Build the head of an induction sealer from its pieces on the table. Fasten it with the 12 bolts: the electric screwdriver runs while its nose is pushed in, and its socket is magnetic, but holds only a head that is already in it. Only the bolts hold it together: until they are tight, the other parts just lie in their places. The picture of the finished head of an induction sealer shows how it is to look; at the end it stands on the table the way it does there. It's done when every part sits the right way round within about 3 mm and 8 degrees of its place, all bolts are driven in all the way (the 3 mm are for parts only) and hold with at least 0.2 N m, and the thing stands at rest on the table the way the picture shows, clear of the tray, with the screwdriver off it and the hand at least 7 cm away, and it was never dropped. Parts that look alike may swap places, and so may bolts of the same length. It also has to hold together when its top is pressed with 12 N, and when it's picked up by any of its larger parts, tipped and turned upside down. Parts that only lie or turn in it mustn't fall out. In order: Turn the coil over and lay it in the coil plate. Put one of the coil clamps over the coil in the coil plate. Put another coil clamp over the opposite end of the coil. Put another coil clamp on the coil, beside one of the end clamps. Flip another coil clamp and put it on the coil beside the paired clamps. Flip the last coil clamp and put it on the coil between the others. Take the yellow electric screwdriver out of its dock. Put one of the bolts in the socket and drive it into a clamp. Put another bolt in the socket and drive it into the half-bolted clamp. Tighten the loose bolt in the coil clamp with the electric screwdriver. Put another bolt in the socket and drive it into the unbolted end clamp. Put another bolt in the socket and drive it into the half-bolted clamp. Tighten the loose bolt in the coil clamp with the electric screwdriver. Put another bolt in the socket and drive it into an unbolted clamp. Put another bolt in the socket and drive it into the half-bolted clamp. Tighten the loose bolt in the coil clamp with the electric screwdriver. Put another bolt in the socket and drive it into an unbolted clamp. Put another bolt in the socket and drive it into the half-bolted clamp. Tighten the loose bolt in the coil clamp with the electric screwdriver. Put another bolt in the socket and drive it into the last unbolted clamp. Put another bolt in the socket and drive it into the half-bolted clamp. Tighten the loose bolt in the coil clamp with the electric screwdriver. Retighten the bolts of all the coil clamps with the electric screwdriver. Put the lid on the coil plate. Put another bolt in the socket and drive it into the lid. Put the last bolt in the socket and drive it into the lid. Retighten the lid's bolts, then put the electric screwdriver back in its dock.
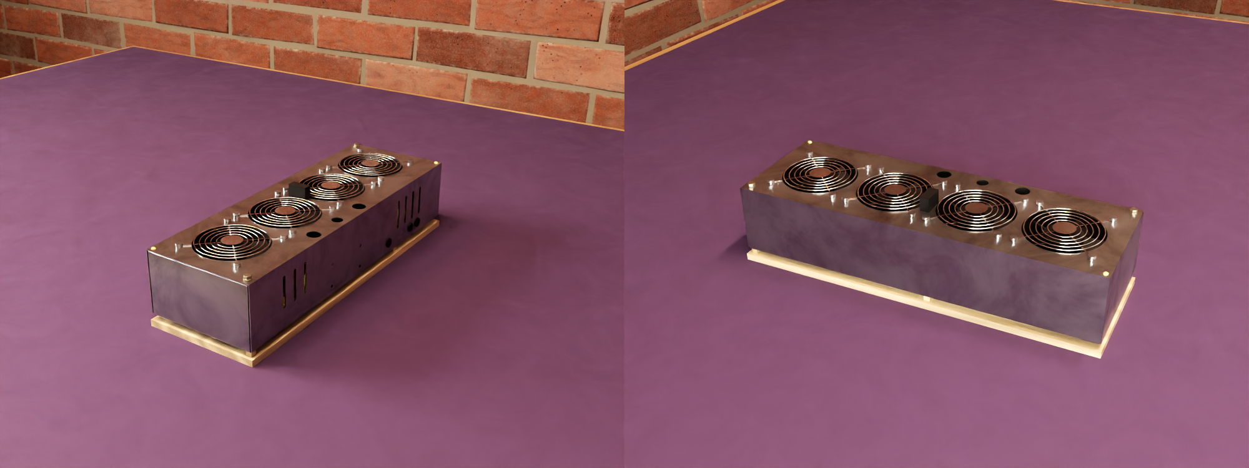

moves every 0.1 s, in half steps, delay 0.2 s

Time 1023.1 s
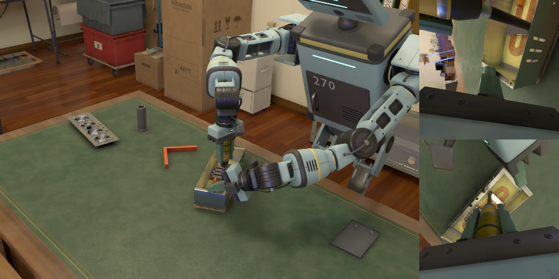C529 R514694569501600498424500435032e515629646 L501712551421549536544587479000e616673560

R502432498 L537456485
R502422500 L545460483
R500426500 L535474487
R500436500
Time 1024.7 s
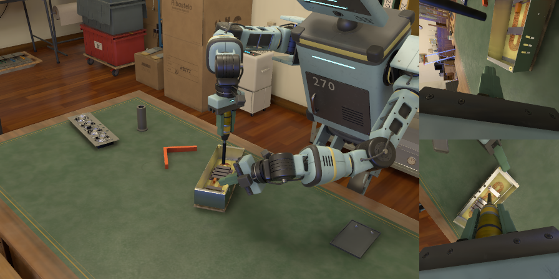C529 R514670568501600498423500437032e516616647 L511702548422550536545586478000e627677551

Le503528482
Le501530482
Le499532484
Le499532484
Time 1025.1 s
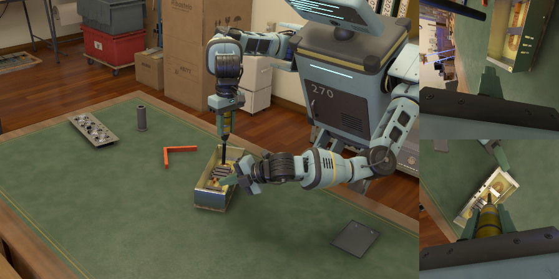C529 R514670568501600498423500437032e515620647 L511702548422550536545586478000e628682547

Le499530484
Le497528486
R502498500 L500500500e497526488
R500500500 Le497522490
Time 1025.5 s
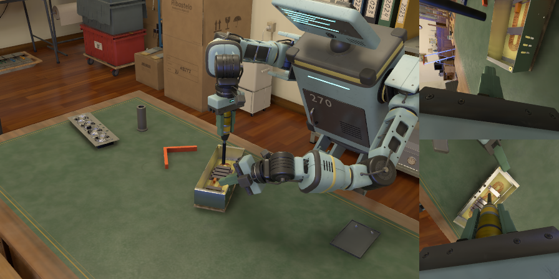C529 R514669568502600498423500437032e514626646 L511702548422550536545586478000e628691543

hold
R500500500 L500502500e498514494
hold
hold
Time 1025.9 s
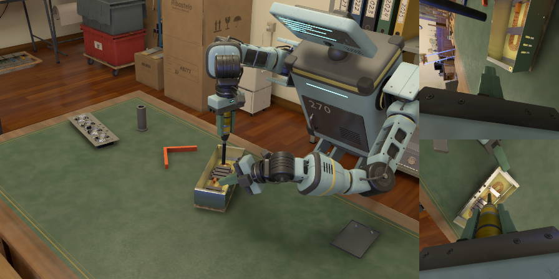C529 R514669568501600498423500437032e514629645 L510702547421550536545586478000e627694542

hold
hold
hold
hold
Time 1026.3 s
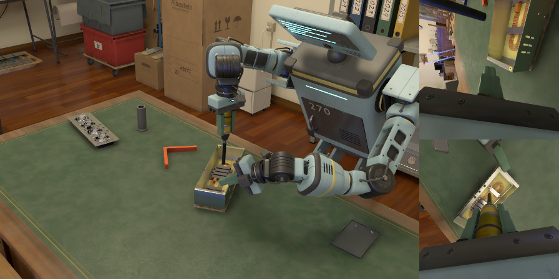C529 R514670568501600498423500437032e514629645 L511702548421550536545586478000e627695541

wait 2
B500499500
B500496500
B500493500
B500489500
B500486500
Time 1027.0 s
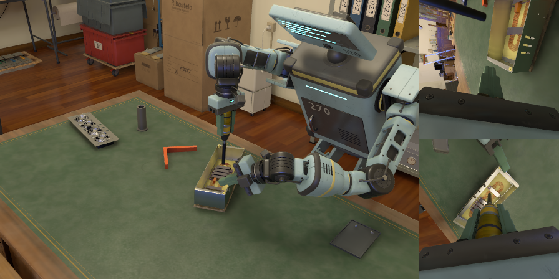C529 R514670569501600498423500437032e513630646 L510703548421550536545587478000e626695542

B500482500
B500479500
B500476500
B500474500
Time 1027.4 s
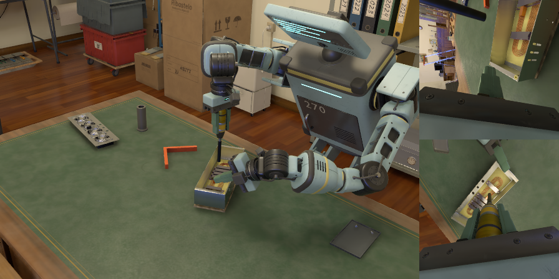C529 R510670573501600498423500437032e510630650 L506703552421550536545587478000e623695546

B501472500
B501469500
B500467500
B500465500
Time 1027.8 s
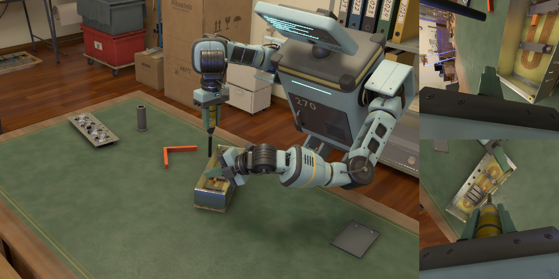C529 R500670582501600498423500437032e499630660 L497702561421550536545587478000e612695556

B500464500
B500463500
B500462500
B501461501
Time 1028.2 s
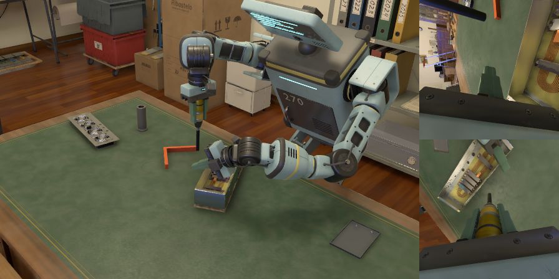C529 R490670593501600498423500437032e488630671 L486703572422550536545586478000e601695567

B501461501
B500461500
B500461500
B500462500
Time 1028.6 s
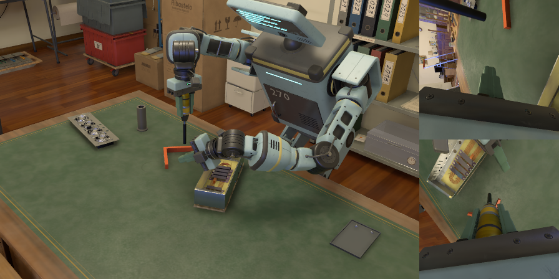C529 R477670604501600498423500436032e476630683 L474703584421550536545586478000e589695579

B500463500
B500464500
B500466500
B501468500
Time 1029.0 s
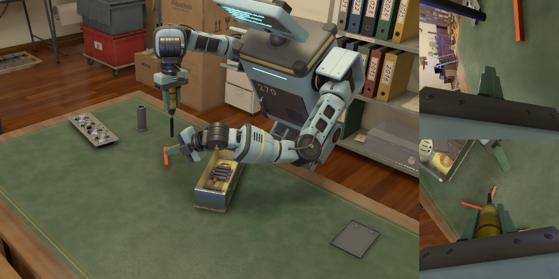C529 R467670615502600498423500436032e468630692 L464703594421550536545586478000e580695588

B501470500
B500473500
B500475500
B500478500
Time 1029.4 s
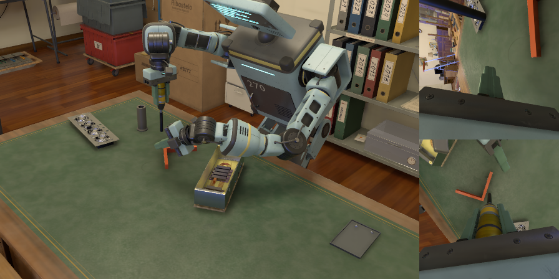C529 R456670626502600498423500436032e455630704 L452703605421550536545586478000e568695600

B500481500
B500484500
B500487500
B500490500
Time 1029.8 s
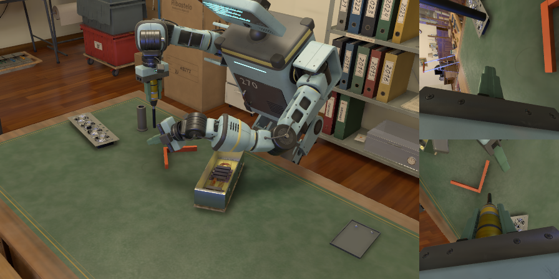C529 R449670632502600498423500436032e449630710 L446703611421550536545586478000e562695606

B500494500
hold
B500499500
B500498500
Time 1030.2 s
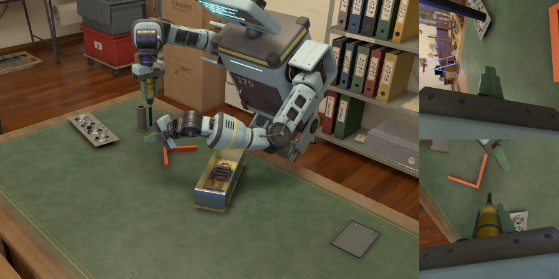C529 R447670635502600498423500436032e447630712 L443703614422550536545586478000e560695608

B500497500
B500496500
B500495500
B500494500
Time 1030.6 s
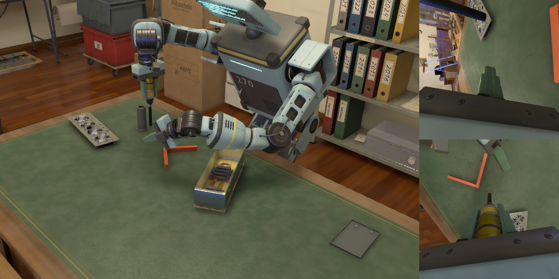C529 R446670635501600498423500436032e446630713 L443703615421550536545586478000e559695609

B500493500
B500492500
B500492500
B500491500
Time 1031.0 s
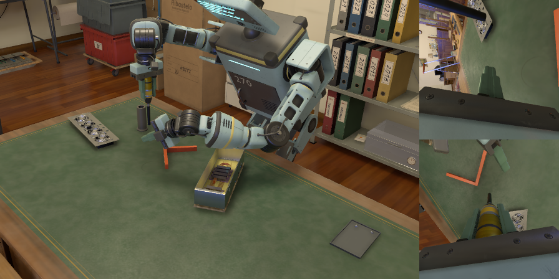C529 R444670637501600498423500436032e444630715 L441703616421550536545586478000e557695611

B500490500
B500490500
B500490500
B500490500
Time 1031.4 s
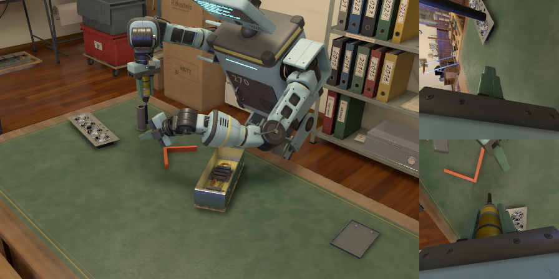C529 R442670640501600498423500436032e441630717 L438703619421550536545586478000e554695614

B501489500
B501489500
B500490500
B500490500
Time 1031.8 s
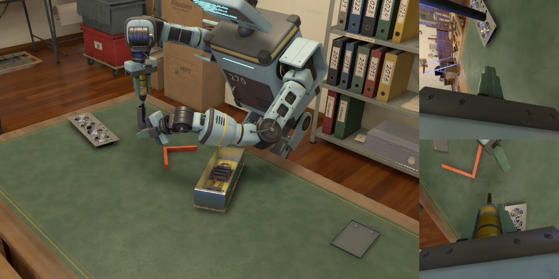C529 R438670643501600498423500436032e438630721 L435703622421550536545587478000e551695617

B500490500
B500491500
B500492500
B500493500
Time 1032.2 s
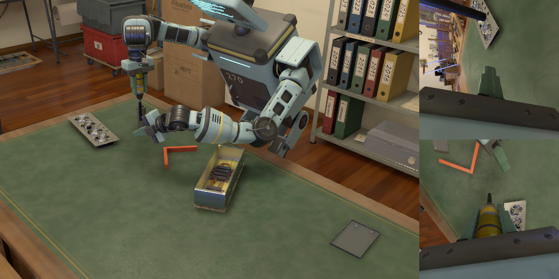C529 R436670646501600498423500436032e436630723 L432703625421550536545587478000e549695619

B500493500
B500494500
B500495500
B500497500
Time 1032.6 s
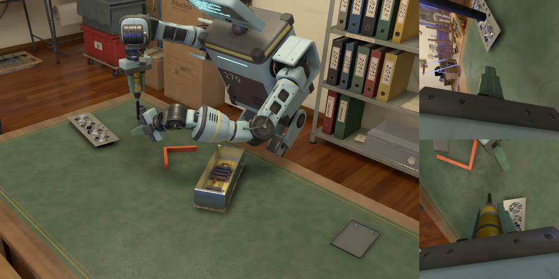C529 R433670649501600498423500436032e433630726 L429703628421550536545586478000e546695622

B500498500
hold
hold
hold
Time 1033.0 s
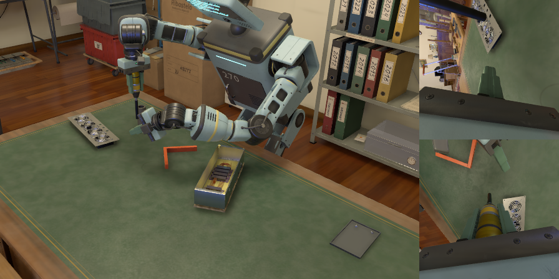C529 R432670649501600498423500436032e432630726 L428703629421550536545586478000e545695622

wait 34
B500499500
B500497500
B500494500
B499492500
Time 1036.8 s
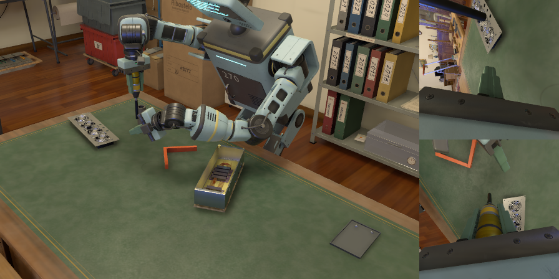C529 R432670650501600498423500436032e432630727 L428703629421550536545587478000e545695623

B499489500
B499486500
B499483500
B500480499
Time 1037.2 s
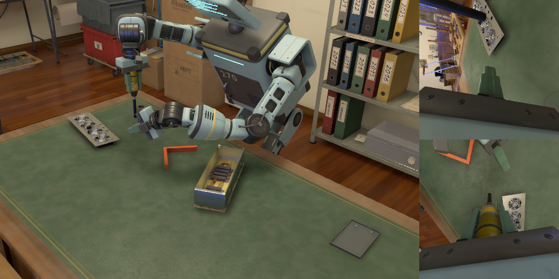C529 R429670653501600498423500436032e429630730 L426703632421550536545587478000e542695626

B500477499
B500474499
B500472499
B499471500
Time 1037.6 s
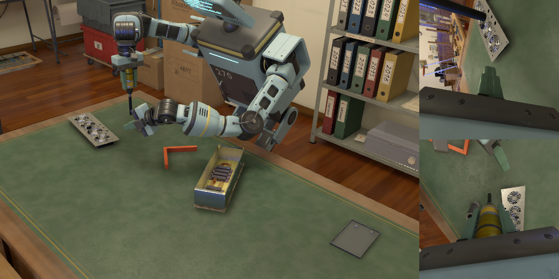C529 R423670660501600498423500436032e423630737 L419703639421550536545587478000e536695633

B499470500
B498469500
B497467501
B497465501
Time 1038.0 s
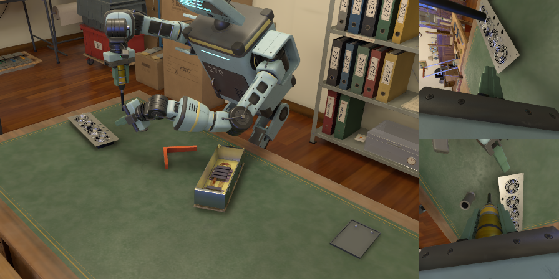C529 R414670669501600498423500437032e416630745 L411703648422550536545586478000e528695640

B497464500
B498463500
B498462500
B498461500
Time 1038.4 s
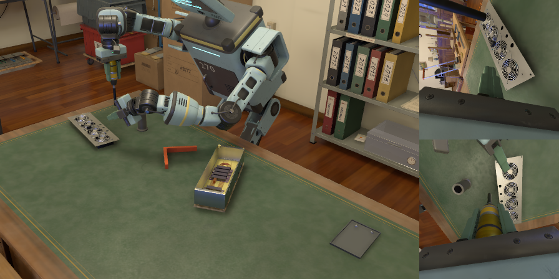C529 R404670681501600498423500437032e406630756 L401703660422550536545586478000e519695652

B498460500
B498460500
B498460500
B498461500
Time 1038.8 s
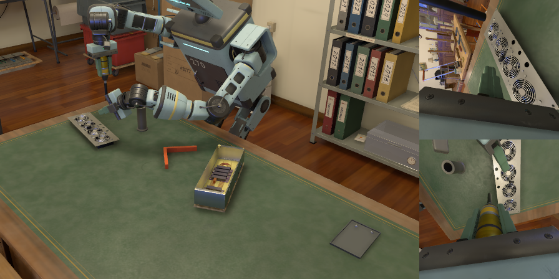C529 R393670693501600498423500437032e394630769 L389703672421550536545586478000e507695664

B498461500
B497461500
B498462500
B498463500
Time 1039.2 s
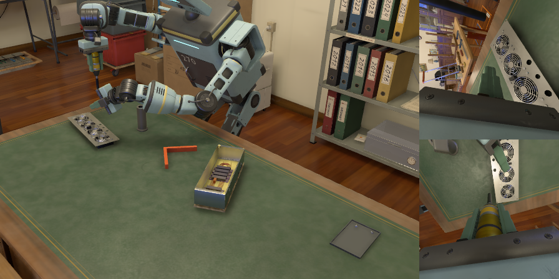C529 R380670708501600498423500437032e380630785 L376703687422550536545586478000e493695680

B498465499
B498466500
B498467500
B498469500
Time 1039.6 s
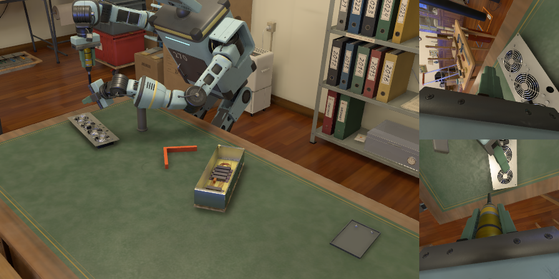C529 R369670719501600498423500437032e370630796 L366703699422550536545586478000e482695692

B499471500
B499473500
B499475500
B499478500
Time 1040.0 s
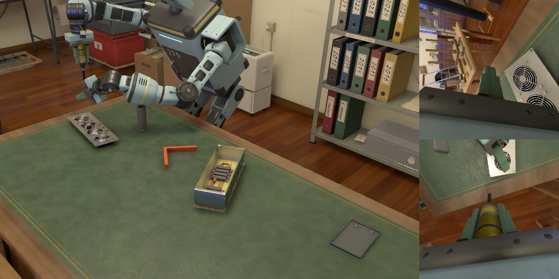C529 R362670728501600498423500437032e363630804 L358703707422550536545586478000e476695700

B499480500
B499483500
B499486500
B499488500
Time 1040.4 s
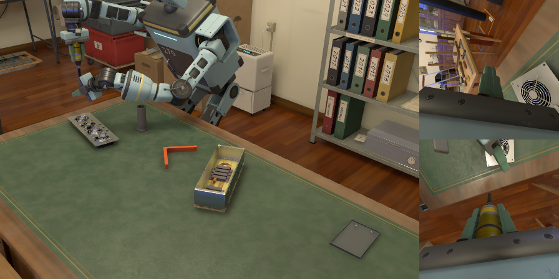C529 R355670736502600498423500437032e355630813 L351703715422550536545586478000e468695708

B499491500
B500494500
B500496500
hold
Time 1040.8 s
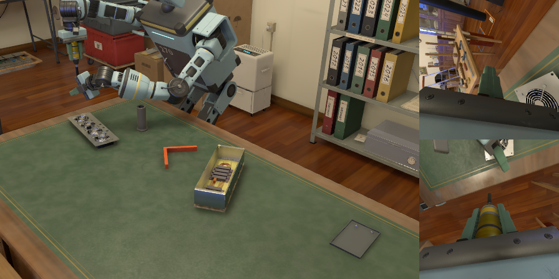C529 R352670739502600498423500437032e353630816 L349703718422550536545586478000e465695711

hold
hold
hold
hold
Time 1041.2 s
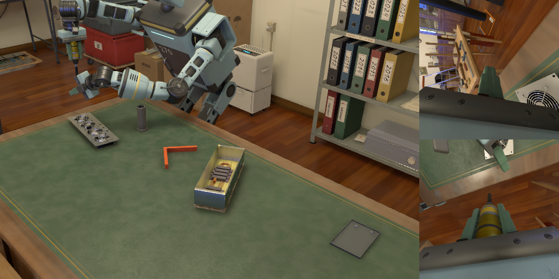C529 R352670739501600498423500437032e352630816 L348703718422550536545586478000e465695712

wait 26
L502500498500500500532
L505500492496500496500
L511502485489502491500
L522506470479506484500
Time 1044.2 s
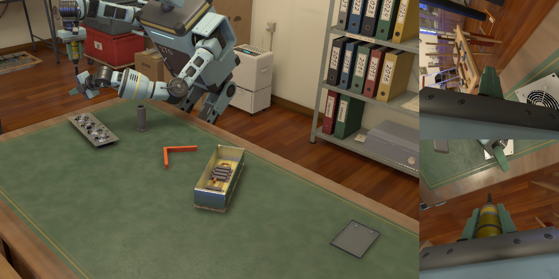C529 R352670739501600498423500437032e352630816 L349703718422551536546586478006e465695711

L536508455470510476500
L547506441462512467500
L554506430459516461500
L556506426457520457500
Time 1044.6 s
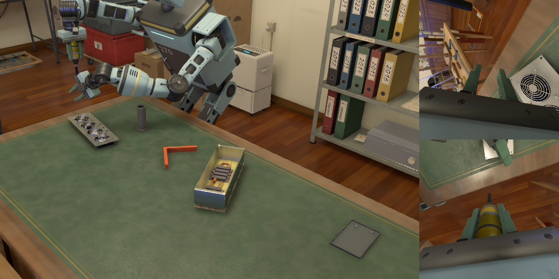C529 R352670739501600498423500437032e352630816 L354704710432567529555574461032e465686707

L556506424457520455500
L558506426461522455500
L558504428465524455500
L549502438471520458500
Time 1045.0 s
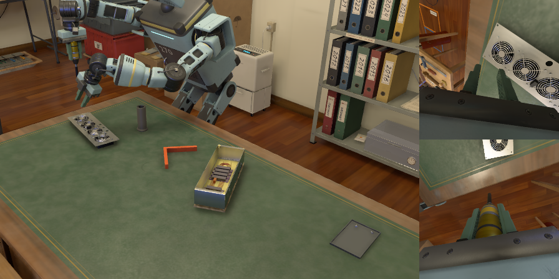C529 R352670739501600498423500437032e352630816 L366706694460591511565537434032e461672705

L540500449475516464500
L527500464484514475500
L516500477491508483500
L507500490495504492500
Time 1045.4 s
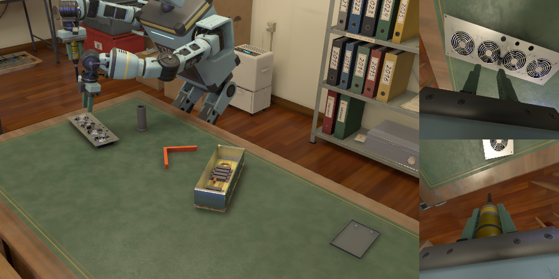C529 R352670739501600498423500437032e352630816 L376706681487599496560504420032e455664707

hold
L500500500
hold
hold
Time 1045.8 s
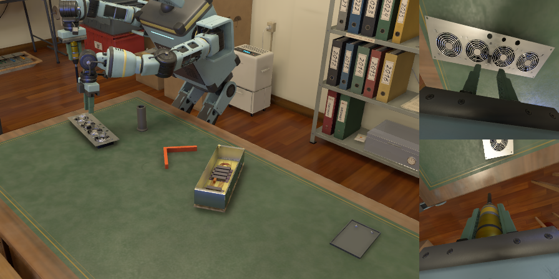C529 R352670739501600498423500437032e352630816 L377706679492599493558499418032e453662708

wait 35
L500500498500498500500
L496498494498498502500
L496498494
L498498496
hold
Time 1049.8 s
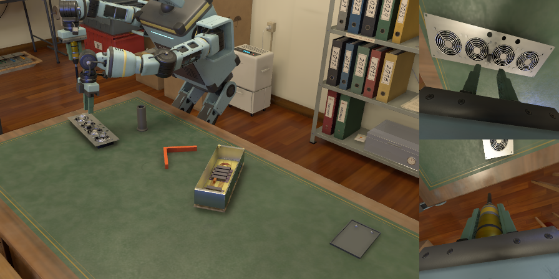C529 R352670739501600498423500437032e352630816 L377706678492599492559498419032e453662708

hold
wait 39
L500500502498500500500
hold
hold
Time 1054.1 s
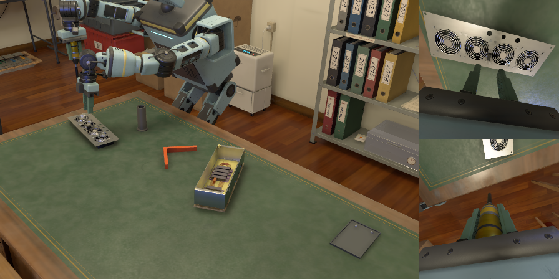C529 R352670739501600498423500437032e352630816 L377706678492599491559498419032e453662708

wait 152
B500501499
B499504495
B498509488
B497515481
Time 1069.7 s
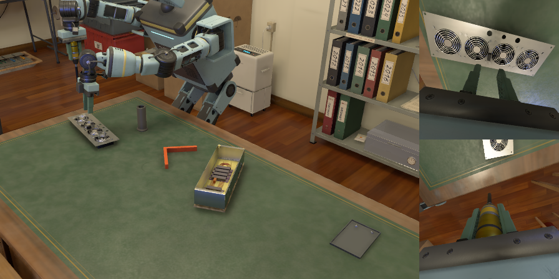C529 R352670739501600498423500437032e352630816 L377706678492599491558498419032e453662708

B496520474
B496525467
B495529462
B495532458
